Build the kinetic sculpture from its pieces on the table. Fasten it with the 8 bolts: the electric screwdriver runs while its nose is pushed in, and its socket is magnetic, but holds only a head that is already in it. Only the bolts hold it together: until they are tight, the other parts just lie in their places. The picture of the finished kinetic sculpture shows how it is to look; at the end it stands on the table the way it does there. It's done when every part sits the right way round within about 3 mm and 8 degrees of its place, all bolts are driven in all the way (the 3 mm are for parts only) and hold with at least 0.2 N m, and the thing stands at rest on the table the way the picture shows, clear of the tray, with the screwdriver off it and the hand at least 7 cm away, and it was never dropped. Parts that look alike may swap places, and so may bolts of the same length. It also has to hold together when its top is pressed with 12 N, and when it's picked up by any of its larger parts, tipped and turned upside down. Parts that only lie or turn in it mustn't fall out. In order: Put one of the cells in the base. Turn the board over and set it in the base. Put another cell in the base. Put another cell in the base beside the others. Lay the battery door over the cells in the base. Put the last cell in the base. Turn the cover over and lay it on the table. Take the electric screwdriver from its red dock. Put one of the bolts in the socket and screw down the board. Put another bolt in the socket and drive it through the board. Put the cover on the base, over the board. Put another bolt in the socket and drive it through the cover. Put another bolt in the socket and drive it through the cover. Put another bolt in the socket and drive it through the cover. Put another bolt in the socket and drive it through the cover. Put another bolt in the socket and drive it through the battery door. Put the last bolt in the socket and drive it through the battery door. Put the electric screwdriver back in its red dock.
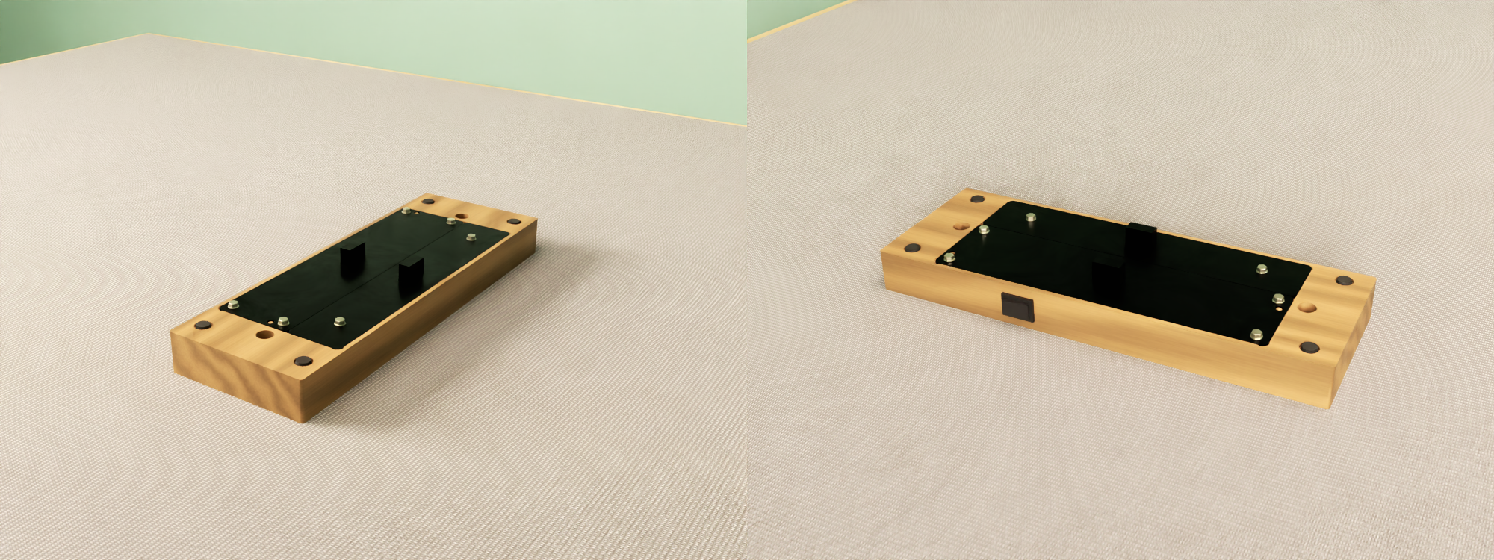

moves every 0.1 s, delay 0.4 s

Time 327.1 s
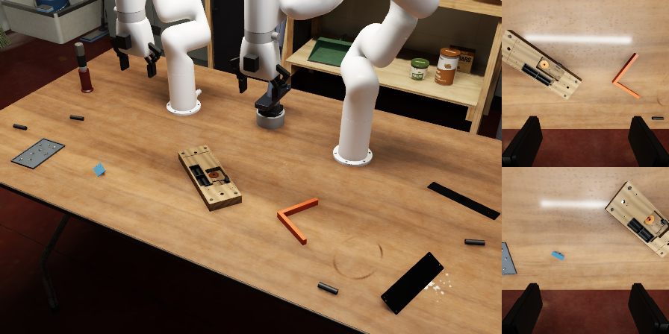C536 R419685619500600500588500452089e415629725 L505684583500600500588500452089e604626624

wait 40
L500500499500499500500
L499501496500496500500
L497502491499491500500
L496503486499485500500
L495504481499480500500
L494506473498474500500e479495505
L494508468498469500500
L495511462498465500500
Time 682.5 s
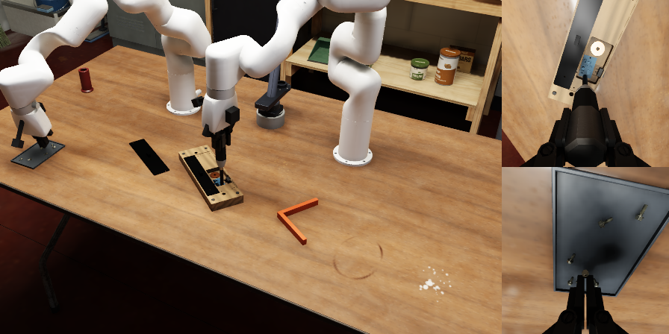C536 R331756635507597525404500528002e409644663 L479721582498600503571499570030e571624623

L499501500500513500500
L498499500501513500500
L498500499501513501500
L498500500500514501500
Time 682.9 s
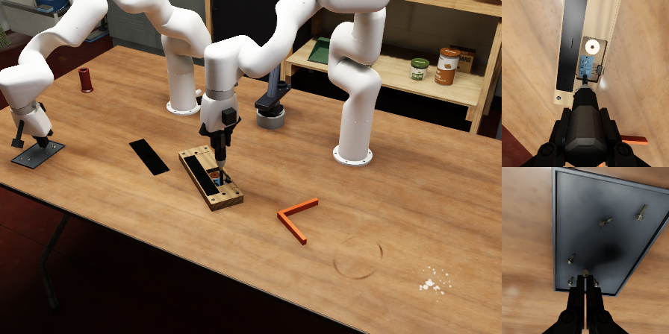C536 R331756635507597525404500528002e409644663 L479721581498600504583499556030e571624622

L498500499500513501500
L498500500500513501500
L498500499500513501500
L498499500500513501500
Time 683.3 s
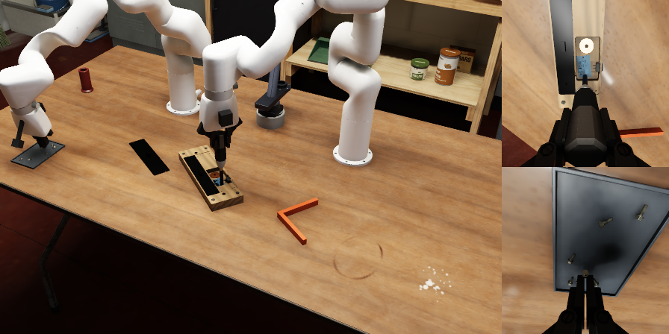C536 R331756635507597525404500528002e409644663 L478721581499600505592499539030e570624621

L498499500500513501500
L498499500500513502500
L498500499500513502500
L499500499500510502500
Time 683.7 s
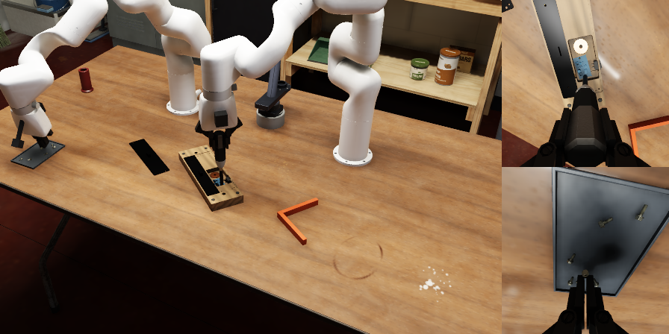C536 R331756635507597525404500528002e409644663 L478721581501600505598498521030e569624621

hold
L499500500
hold
hold
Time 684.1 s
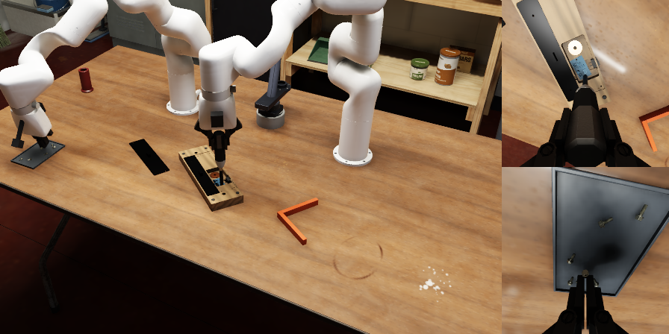C536 R331756635507597525404500528002e409644663 L478721581502600505600498502030e568625620

hold
hold
hold
hold
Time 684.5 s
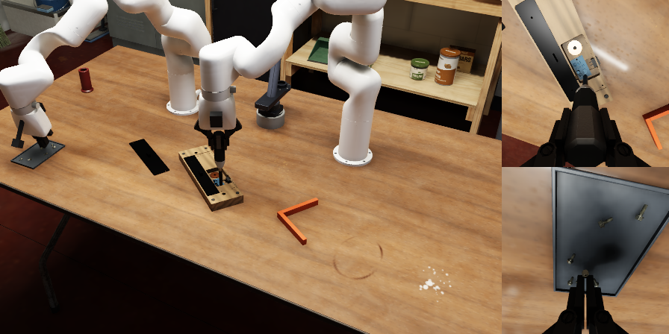C536 R331756635507597525404500528002e409644663 L477722581500600505600500500030e568625620

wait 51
L501499500
hold
hold
L500500500
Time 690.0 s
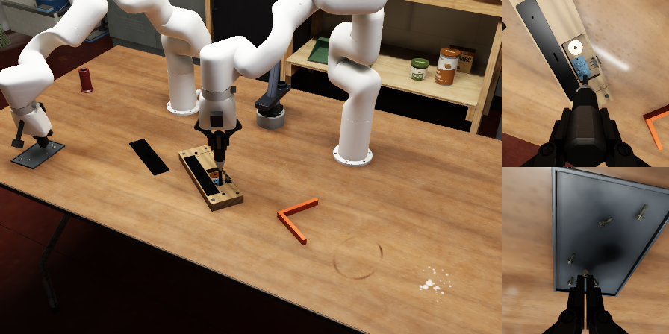C536 R331756635507597525404500528002e409644663 L477722581500600504600500500030e569625621

L500501500
L501502500
hold
L501502500
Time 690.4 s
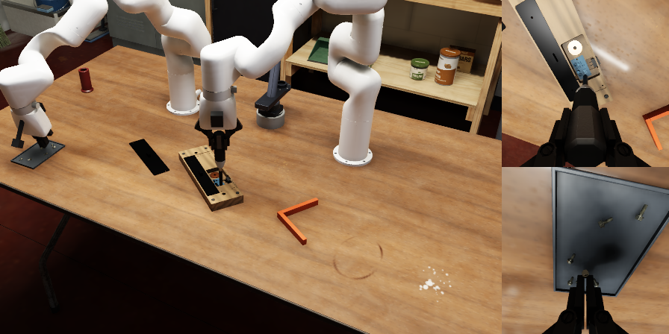C536 R331756635507597525404500528002e409644663 L478722581500600505600500500030e569624621

L501503501
hold
hold
hold
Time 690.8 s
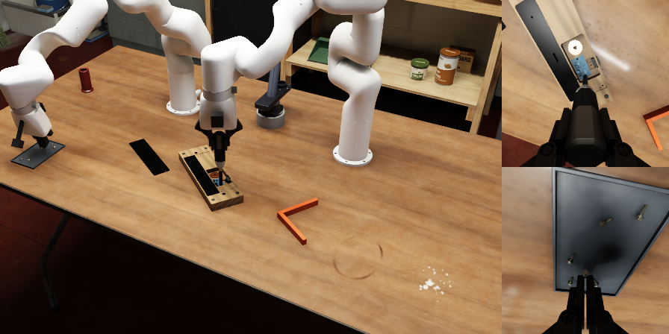C536 R331756635507597525404500528002e409644663 L478722581500600505600500500030e569624621

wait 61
L501503500
L502504500
L502505501
hold
L501505501
hold
L501505501
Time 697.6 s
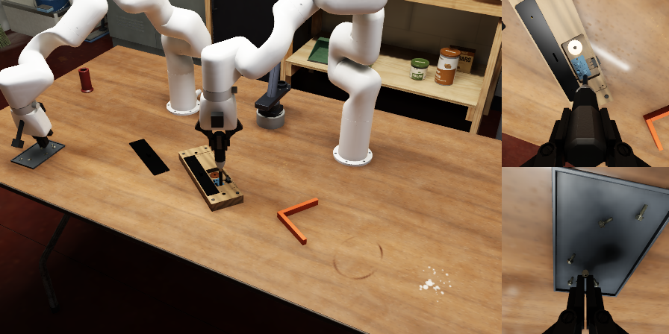C536 R331756635507597525404500528002e409644663 L478722581499600505600501500030e569624621

hold
hold
hold
L502505501
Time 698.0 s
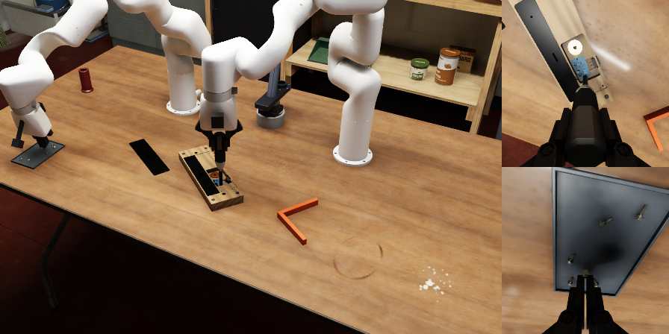C536 R331756635507597525404500528002e409644663 L478722581499600504600501500030e569624621

L502505500
hold
hold
L502504501
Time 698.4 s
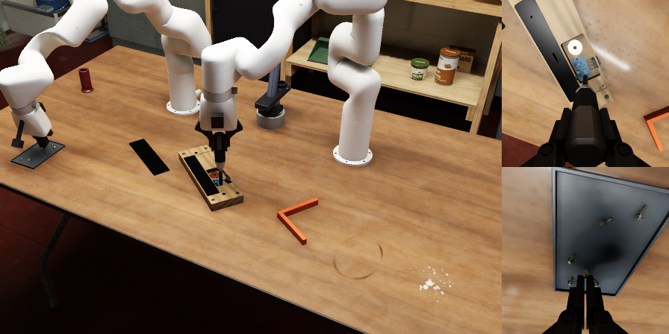C536 R331756635507597525404500528002e409644663 L478722581499600504600501500030e569624621

hold
L502504502
hold
hold
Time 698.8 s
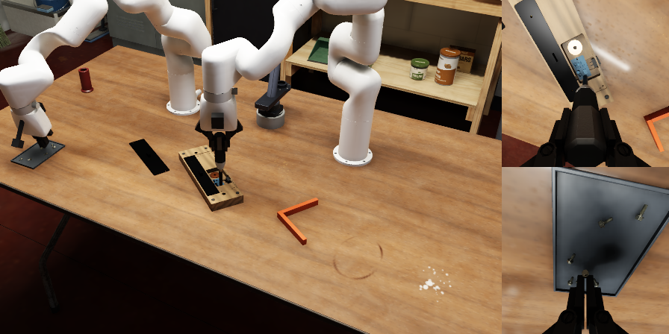C536 R331756635507597525404500528002e409644663 L478723581499600505600501500030e569624621

hold
hold
hold
hold
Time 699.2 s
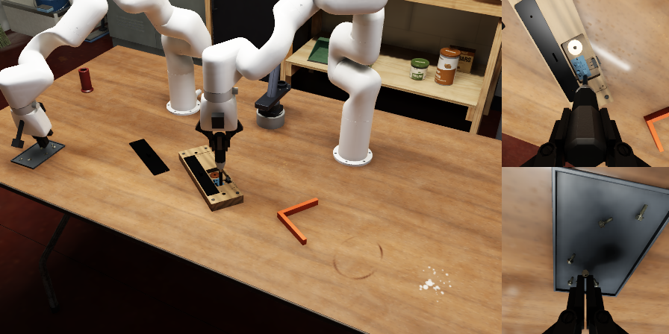C536 R331756635507597525404500528002e409644663 L478723581499600504600501500030e569624621

hold
hold
hold
hold
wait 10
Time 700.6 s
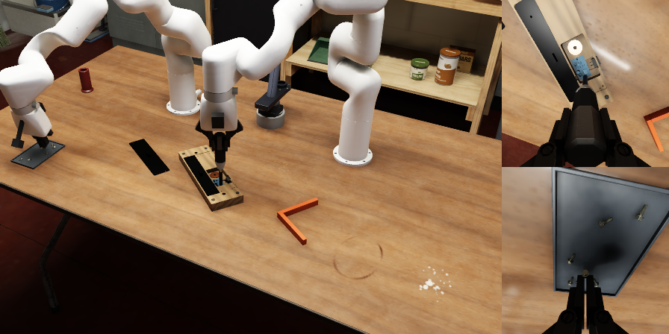C536 R331756635507597525404500528002e409644663 L478723581499600504600501500030e569624621

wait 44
L502505501
L503505502
L503506502
L502506502
hold
L502506502
L502507502
hold
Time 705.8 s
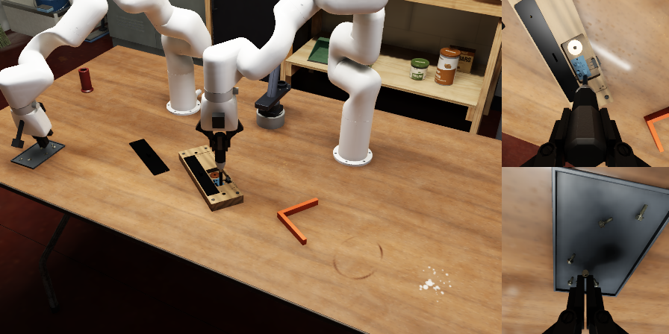C536 R331756635507597525404500528002e409644663 L478723581499600504600501500030e569624621

L502506501
hold
hold
hold
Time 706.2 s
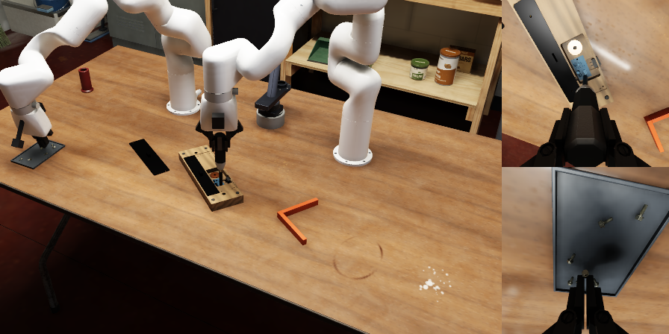C536 R331756635507597525404500528002e409644663 L478723581499600504600501500030e569624621

hold
hold
hold
L502505502
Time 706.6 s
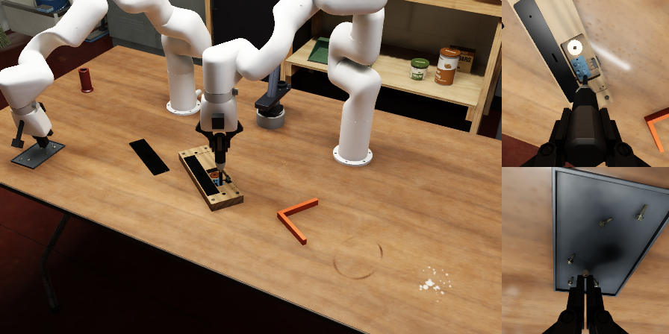C536 R331756635507597525404500528002e409644663 L478723581499600504600501500030e569624621

hold
hold
hold
L502506502
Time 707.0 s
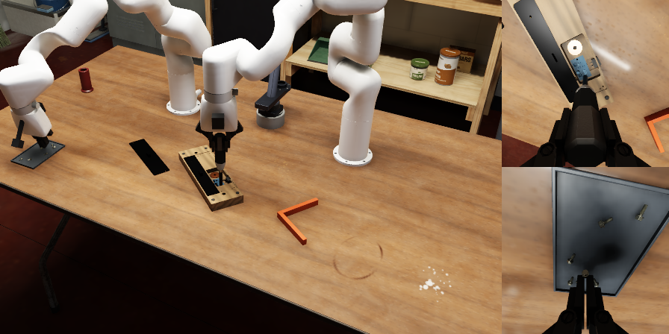C536 R331756635507597525404500528002e409644663 L478723581499600504600501500030e569624621

hold
hold
hold
hold
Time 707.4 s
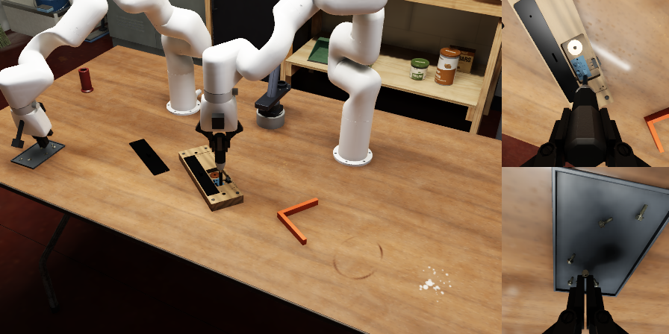C536 R331756635507597525404500528002e409644663 L478723581499600504600501500030e569624621

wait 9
L502504502
L501502501501499498500
L500500500501498498500
L500500500501496499500
L500499500
L499498500500498499500
L499497500
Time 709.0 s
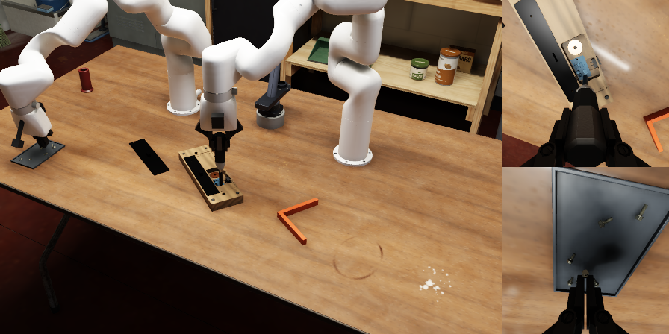C536 R331756635507597525404500528002e409644663 L478723581500600504600500501030e569624621

L499496499
L499495499
L499492499
L500492499500500501500
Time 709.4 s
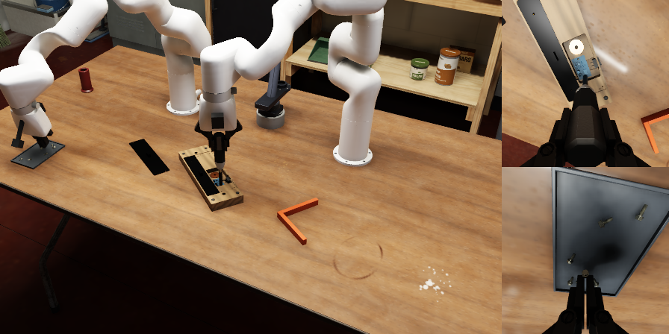C536 R331756635507597525404500528002e409644663 L477723581500600504600500505030e568625620

hold
hold
hold
hold
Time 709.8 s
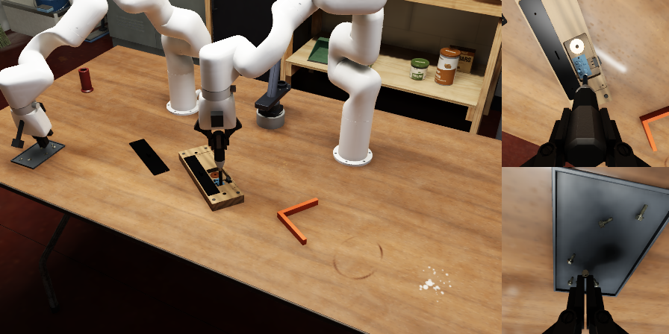C536 R331756635507597525404500528002e409644663 L477721581500600504600499505030e568625620

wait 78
R500499500
R501494500 L500494500
R502487499 L499488500
R512479496498498499500 L495476501500497501500
R527475492496495497500 L492466502501492502500
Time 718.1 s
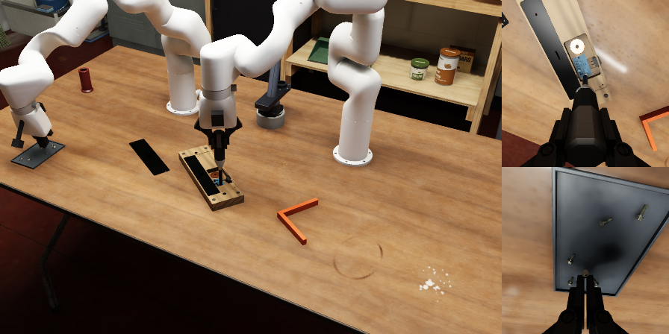C536 R331756635507597525404500528002e409644663 L477721581500600505600500505030e569624621

R538476488493490494500 L486462504504484504500
R545481486490485491500 L481465504507475506500
R548483486488483490500 L479471504509470506500
R550482483486482490500 L477471503510468507500
